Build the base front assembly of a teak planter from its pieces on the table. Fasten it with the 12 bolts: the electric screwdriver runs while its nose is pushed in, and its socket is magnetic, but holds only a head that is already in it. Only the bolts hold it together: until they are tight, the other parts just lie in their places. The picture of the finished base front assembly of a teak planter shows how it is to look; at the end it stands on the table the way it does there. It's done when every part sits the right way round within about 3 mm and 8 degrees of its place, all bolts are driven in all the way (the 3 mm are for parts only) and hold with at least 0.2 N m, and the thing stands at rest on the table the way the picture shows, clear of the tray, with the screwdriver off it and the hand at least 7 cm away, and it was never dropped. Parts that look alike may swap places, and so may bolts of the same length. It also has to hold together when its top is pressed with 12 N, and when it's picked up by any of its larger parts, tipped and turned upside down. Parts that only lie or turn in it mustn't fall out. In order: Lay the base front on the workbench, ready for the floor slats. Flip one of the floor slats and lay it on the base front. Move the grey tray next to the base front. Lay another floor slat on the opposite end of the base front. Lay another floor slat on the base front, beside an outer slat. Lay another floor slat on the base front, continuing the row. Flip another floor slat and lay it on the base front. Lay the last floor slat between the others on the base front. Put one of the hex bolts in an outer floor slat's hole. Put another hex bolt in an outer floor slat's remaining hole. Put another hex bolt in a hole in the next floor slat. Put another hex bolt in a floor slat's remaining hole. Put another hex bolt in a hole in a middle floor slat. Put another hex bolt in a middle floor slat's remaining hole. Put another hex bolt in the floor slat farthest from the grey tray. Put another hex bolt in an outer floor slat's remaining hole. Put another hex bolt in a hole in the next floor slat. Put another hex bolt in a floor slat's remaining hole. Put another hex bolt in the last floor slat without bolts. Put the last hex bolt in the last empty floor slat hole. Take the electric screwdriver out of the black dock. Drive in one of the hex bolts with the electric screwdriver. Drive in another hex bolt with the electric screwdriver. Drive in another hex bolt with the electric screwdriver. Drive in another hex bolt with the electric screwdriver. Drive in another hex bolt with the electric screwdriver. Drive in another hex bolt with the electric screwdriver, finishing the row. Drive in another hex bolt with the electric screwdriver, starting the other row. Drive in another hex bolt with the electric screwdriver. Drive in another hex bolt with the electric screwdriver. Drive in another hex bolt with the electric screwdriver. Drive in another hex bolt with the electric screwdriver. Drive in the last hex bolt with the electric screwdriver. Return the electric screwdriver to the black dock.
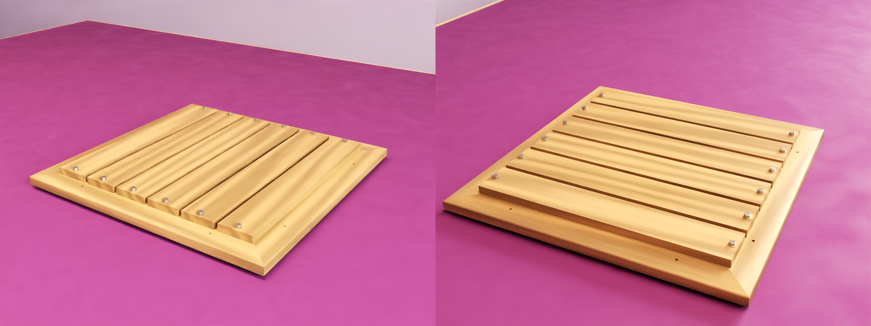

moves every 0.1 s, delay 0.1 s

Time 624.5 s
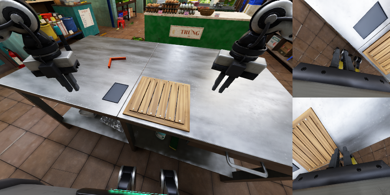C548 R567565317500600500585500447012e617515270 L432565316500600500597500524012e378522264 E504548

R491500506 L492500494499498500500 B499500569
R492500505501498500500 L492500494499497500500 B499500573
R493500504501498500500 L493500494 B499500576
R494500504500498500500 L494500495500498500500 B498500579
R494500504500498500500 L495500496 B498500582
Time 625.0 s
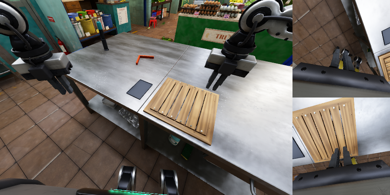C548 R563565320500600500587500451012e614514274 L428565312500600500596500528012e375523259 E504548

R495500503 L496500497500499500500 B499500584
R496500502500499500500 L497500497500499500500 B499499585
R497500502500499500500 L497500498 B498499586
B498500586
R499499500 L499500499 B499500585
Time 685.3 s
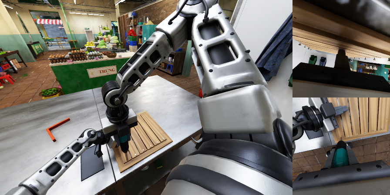C533 R478590308499600500586500550032e532491328 L473625341561560552436500576000e431572244 E453533

hold
hold
hold
hold
hold
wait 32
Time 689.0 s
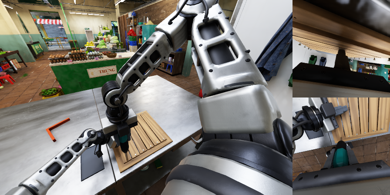C533 R478590308499600500586500550032e532491328 L473625341561560552436500576000e431572244 E453533

hold
hold
hold
hold
hold
hold
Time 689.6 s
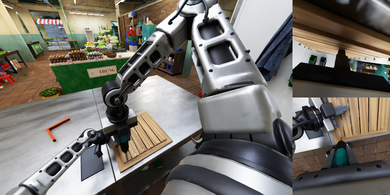C533 R478590308499600500586500550032e532491328 L473625341561560552436500576000e431572244 E453533

hold
hold
hold
hold
hold
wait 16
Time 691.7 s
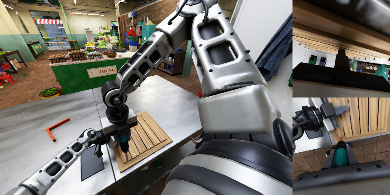C533 R478590308500600500586500550032e531491328 L473625341561560552436500576000e431572244 E453533

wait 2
R500503500
R500500500e503505503
R501493500e510508506
R501487501e515509507
R501484501499501500500e515506505
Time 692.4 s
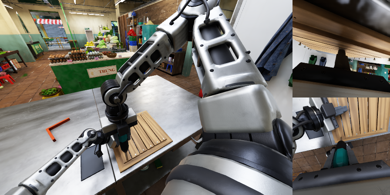C533 R478588308500600501586500550032e533492329 L473625341561560552436500577000e431572244 E453533

R501483501500502500500e513504503
R503487502500507500500e513506503
R505492503500511500500e514509504
R507494505500514500500
R507495505500514500500
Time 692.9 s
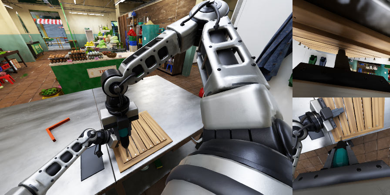C533 R480582308500600500591500542032e541495331 L473624341561560552436500576000e431572244 E453533

R505496503500511500500
R503497501500507500500
R501498501
hold
hold
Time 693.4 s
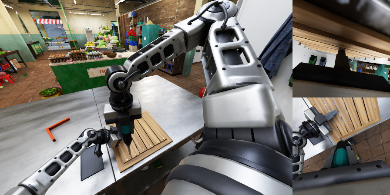C533 R482580310499600500597500526032e545495331 L473624341561560552436500576000e431572244 E453533

hold
hold
hold
hold
hold
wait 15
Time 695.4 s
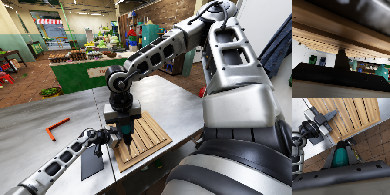C533 R482580310499600500596500526032e545495331 L473624341561560552436500576000e431572244 E453533

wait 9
R501500501
R503501502
R507503504
R512506506
R512508507
R510508506
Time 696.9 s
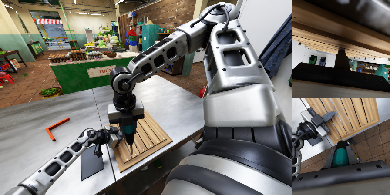C533 R486582312499600500596501526032e549498332 L473624341561560552436500576000e430572244 E453533

R506506503
R502504501
hold
hold
hold
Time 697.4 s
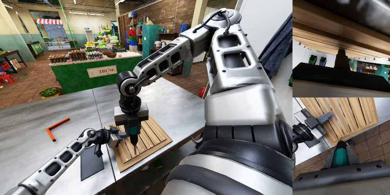C533 R488585313499600500596500526032e550499332 L473624341561560552436500576000e431572244 E453533

hold
Re497491496
hold
hold
R501502501
R501504501
